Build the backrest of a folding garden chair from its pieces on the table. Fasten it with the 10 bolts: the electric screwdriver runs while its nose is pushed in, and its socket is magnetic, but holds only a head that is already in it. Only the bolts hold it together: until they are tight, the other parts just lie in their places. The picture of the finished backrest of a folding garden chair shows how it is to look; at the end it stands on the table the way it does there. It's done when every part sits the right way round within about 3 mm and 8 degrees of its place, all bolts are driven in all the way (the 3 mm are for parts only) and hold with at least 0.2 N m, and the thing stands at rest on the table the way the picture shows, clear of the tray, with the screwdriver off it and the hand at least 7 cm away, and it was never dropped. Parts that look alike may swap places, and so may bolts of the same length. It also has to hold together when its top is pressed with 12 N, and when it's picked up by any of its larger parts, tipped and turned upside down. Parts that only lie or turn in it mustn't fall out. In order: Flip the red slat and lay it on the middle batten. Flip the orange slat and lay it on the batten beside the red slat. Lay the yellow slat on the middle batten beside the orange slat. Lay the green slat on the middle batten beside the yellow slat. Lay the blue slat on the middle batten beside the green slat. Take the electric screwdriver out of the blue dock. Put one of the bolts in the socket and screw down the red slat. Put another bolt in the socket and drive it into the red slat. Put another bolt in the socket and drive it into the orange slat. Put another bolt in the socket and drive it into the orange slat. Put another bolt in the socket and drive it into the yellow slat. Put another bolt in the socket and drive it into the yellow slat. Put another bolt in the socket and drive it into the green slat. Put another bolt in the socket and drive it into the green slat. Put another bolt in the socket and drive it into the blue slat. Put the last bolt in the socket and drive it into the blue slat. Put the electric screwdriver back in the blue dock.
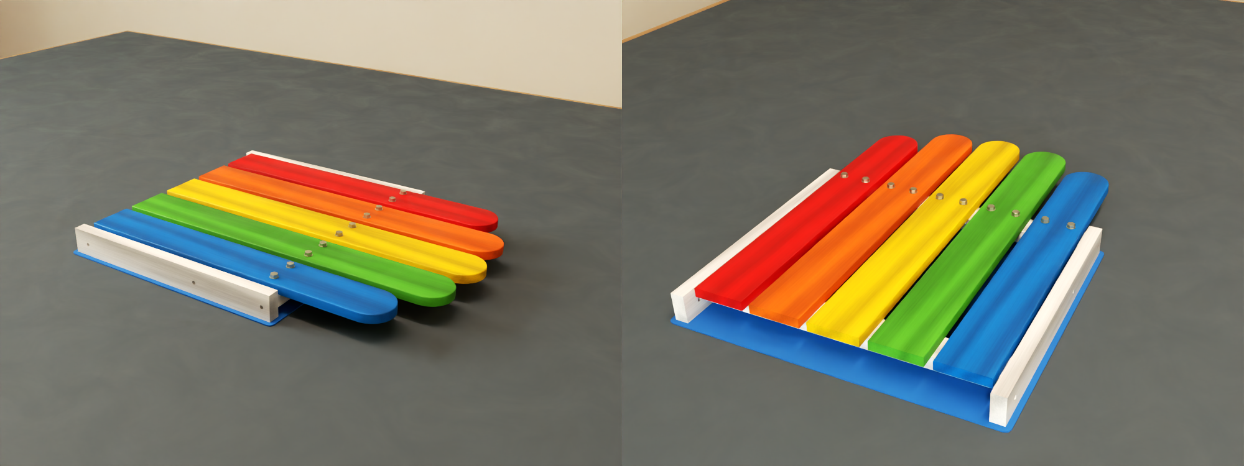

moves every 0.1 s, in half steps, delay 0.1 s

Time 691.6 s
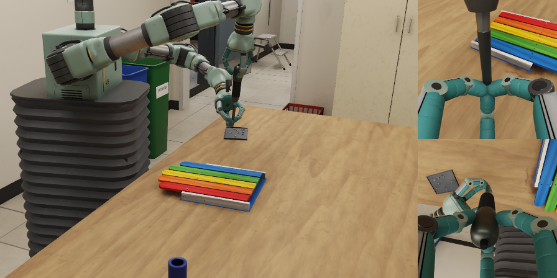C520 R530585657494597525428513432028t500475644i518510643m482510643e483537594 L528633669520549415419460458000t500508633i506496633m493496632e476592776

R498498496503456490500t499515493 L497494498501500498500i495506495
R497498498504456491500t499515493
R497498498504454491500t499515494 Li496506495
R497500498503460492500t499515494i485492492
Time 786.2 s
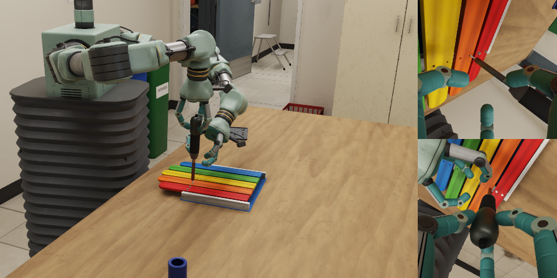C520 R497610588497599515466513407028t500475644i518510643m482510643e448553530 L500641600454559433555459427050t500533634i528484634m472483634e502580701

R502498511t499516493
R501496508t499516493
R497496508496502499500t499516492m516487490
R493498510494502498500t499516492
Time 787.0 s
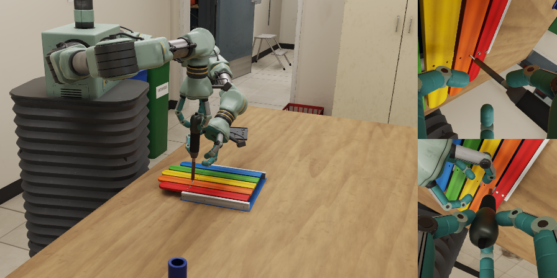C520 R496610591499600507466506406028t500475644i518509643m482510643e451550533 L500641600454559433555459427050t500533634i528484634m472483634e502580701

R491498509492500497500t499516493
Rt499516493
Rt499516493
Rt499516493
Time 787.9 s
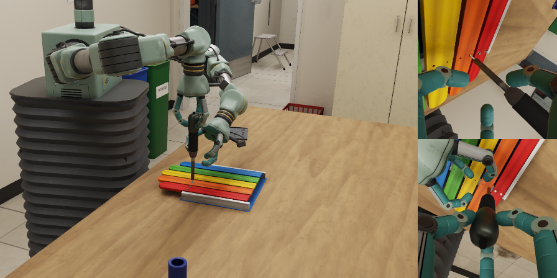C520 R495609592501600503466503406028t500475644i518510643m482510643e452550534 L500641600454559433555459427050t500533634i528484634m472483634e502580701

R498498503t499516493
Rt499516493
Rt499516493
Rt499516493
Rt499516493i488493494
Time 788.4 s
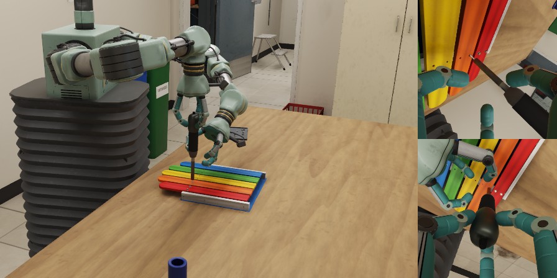C520 R494609592501600503466503406028t500475644i518510643m482510643e453553534 L500641600454559433555459427050t500533634i528484634m472483634e502580701

Rt499516492
Rt499516492
Rt499516493
Rt499516493
Rt499516493
Rt499516493
Rt499516493
Rt499516493
Rt499516493
Rt499516493m516488491
Rt499516493
Rt499516493
Rt499516493
Rt499516493
Rt499516493
Rt499516493
Rt499516493
Rt499516493
R499494502t499516493
R499492502t499516493
R498490496504500501500t499516493
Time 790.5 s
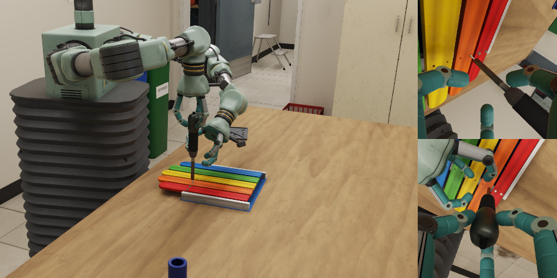C520 R494609592500600503466503406028t500475644i518510643m482510643e453553534 L500641600454559433555459427050t500533634i528484634m472483634e502580701

R498490489510500500500t499516493m517488490
R500492480514500500500t499516493
R500496473517500500500t499516493
R500498476516500502500t499516493
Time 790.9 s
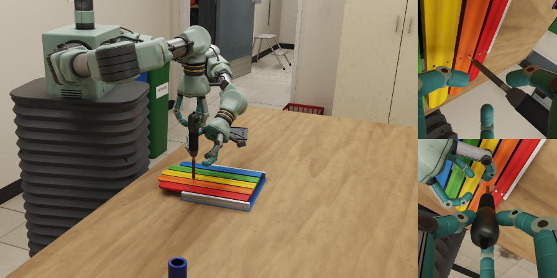C520 R495609590500600509466508406028t500475644i518510643m482510643e448555531 L500641600454559433555459427050t500533634i528484634m472483634e502580701

R501498481513500499500t499516493
R500496490507500500500t499516493
Rt499516493
Rt499516493
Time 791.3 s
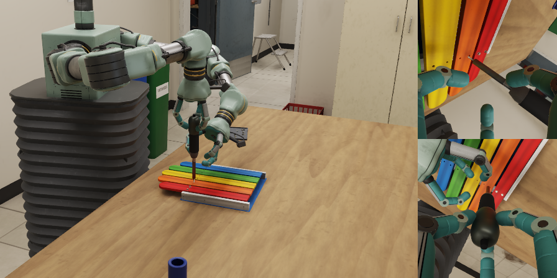C520 R495609586500599516466515407028t500475644i518510643m482511643e445557528 L500641600454559433555459427050t500533634i528484634m472483634e502580701

Rt499516493
Rt499516493
Rt499516493
Rt499516493
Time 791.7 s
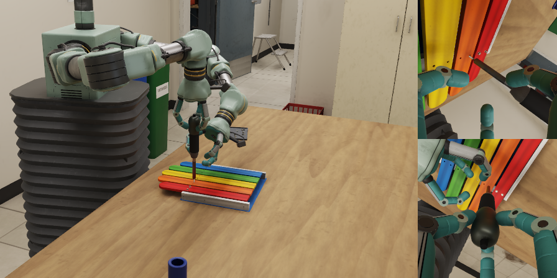C520 R495609586500599516466515407028t500475644i518510643m482511643e445557528 L500641600454559433555459427050t500533634i528484634m472483634e502580701

Rt499516493
Rt499516493
Rt499516493
Rt499516493
Rt499516493
Rt499516492m517487489
Rt499515492
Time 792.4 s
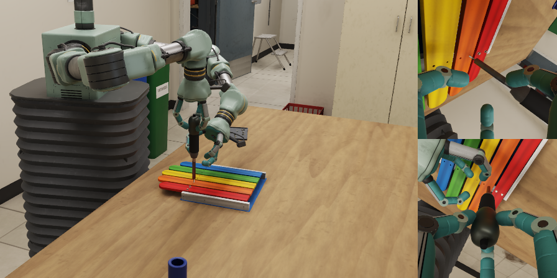C520 R495609586500599516466515407028t500475644i518510643m482511643e445557528 L500641600454559433555459427050t500533634i528484634m472483634e502580701

Rt499515493
Rt499515493
Rt499515493
Rt499515493
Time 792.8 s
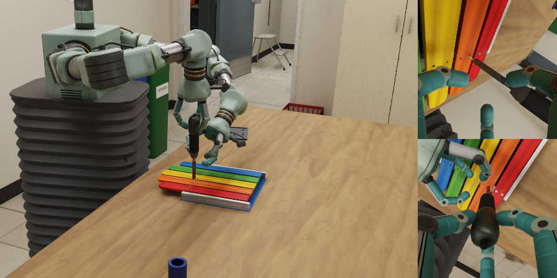C520 R495609586500599516466515407028t500475644i518510643m482511643e445557528 L500641600454559433555459427050t500533634i528484634m472483634e502580701

Rt499515493
Rt499515493
Rt499515493
Rt499515493
Rt499515493
Rt499515493
Rt499515493
Rt499515493
Rt499515493
Rt499515493
Rt499515493
Rt499515493
R496496502t499515493
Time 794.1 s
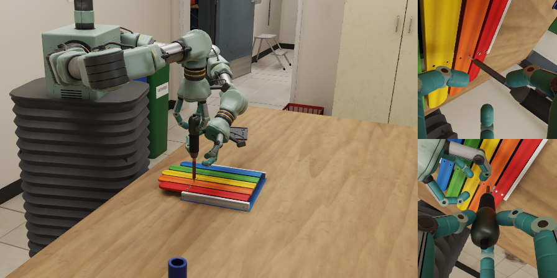C520 R495609586500599516466515407028t500475644i518510643m482511643e445557528 L500641600454559433555459427050t500533634i528484634m472483634e502580701

R494496501t499515493
R493498500t499515493
R493500500t499515493
R493502500t499515493
Rt499515494
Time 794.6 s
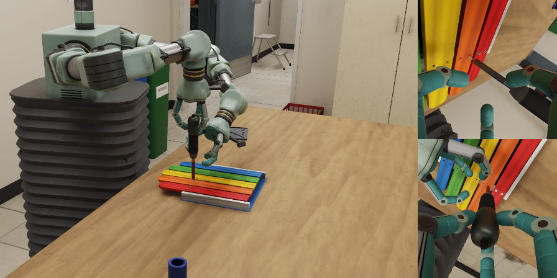C520 R494610586500599516466515407028t500475644i518510643m482511643e444557528 L500641600454559433555459427050t500533634i528484634m472483634e502580701

R498500503t499515494
R498498503t499515493
Rt499515493i487493494
Rt499515493
Rt499515493
Rt499515493
Rt499515493
Rt499515493
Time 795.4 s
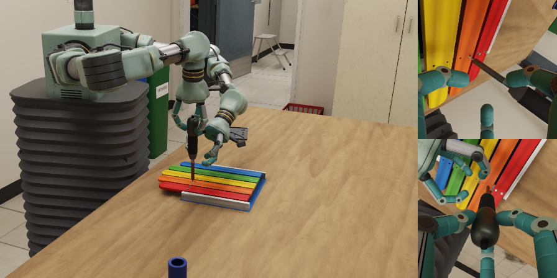C520 R494610586500599516466515407028t500475644i518510643m482511643e444557527 L500641600454559433555459427050t500533634i528484634m472483634e502580701

Rt499515493
Rt499515493
Rt499515493
Rt499515493
Rt499515493
Rt499515493
Rt499515493
Rt499515493
Rt499515493i487493493
Rt499515493
Rt499515493
Rt499515494
Rt499515494
Rt499515494
Rt499515493
Rt499515493
Rt499515493
Rt499515493
Rt499515493
Rt499515493
Rt499515494
R499498502t499515494
R498498499t499515494
R498498496t499515493
R497498493t499515493
R497498493t499515493
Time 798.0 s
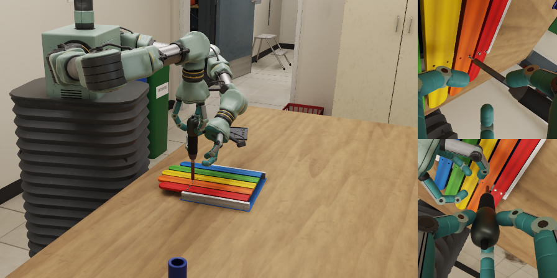C520 R494610585500599516466515407028t500475644i518510643m482511643e443557527 L500641600454559433555459427050t500533634i528484634m472483634e502580701

R497496493t499515493
R497496493t499515493
R497496493t499515493
R497496493t499515493i487492493
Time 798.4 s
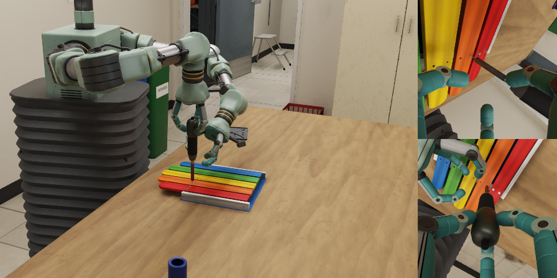C520 R494610583500599516466515407028t500476644i518510643m482511643e442558526 L500641600454559433555459427050t500533634i528484634m472483634e502580701

R497498493t499515493
R497498493t499514493m518487488
R496500495t499514493
R497500500t499514494
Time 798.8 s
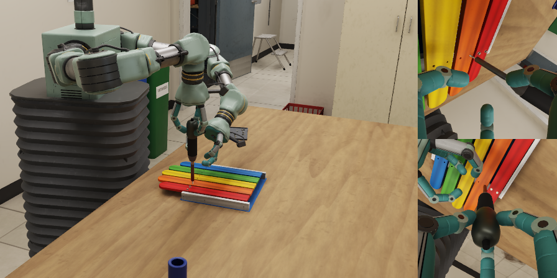C520 R494611582500599517466515407028t500476644i518510643m482511643e441558526 L500641600454559433555459427050t500533634i528484634m472483634e502580701

R498498506497500500500t499514494
R498498516494500501500t499514494
R501498523492500501500t499514494
R499498529490500500500t499514494
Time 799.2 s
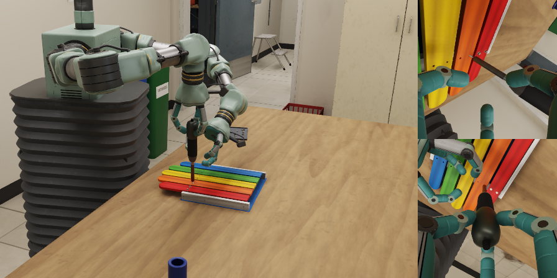C520 R494611583499599514466513407028t500476644i518510643m482511643e443558527 L500641600454559433555459427050t500533634i528484634m472483634e502580701

R499496529490500500500t499514494
R498496530488500499500t499514494
R501496530487500501500t499514494
R501498530489500502500t499514494
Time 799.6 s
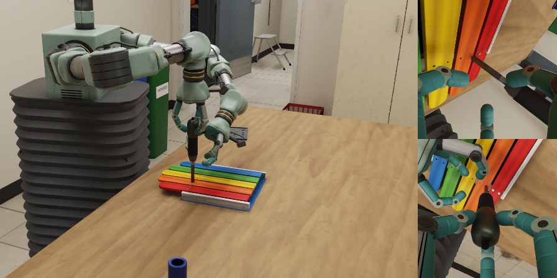C520 R494612588499600508465507406028t500475644i518510643m482511643e449556531 L500641600454559433555459427050t500533634i528484634m472483634e502580701

R500498527490500500500t499514494
R499500522493500500500t499515494
R498500516494498501500t499515494m517487489
R497500510t499515494
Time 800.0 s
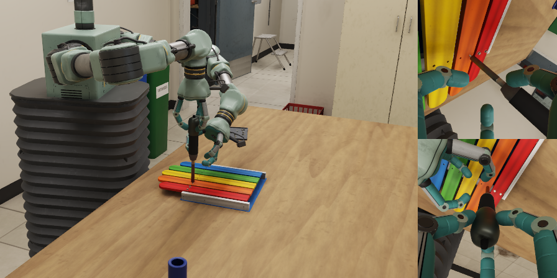C520 R495612592499600503466502406028t500475644i518510643m482510643e453554534 L500641600454559433555459427050t500533634i528484634m472483634e502580701

Rt499515493
Rt499515493
Rt499515493
Rt499515493
Rt499515493
Rt499515493
Rt499515493e507530500
Rt499515493
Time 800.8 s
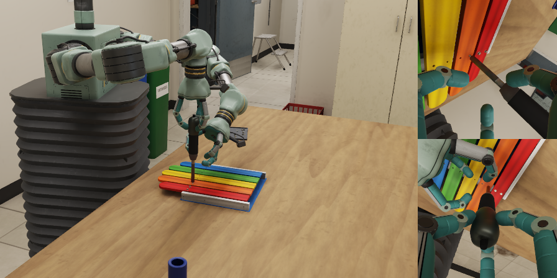C520 R495612592499600502466501406028t500475644i518510643m482510643e454555535 L500641600454559433555459427050t500533634i528484634m472483634e502580701

Rt499515493m517487489
R499498502t499515493
Rt499515493
Rt499515493
Rt499515493
Rt499515493
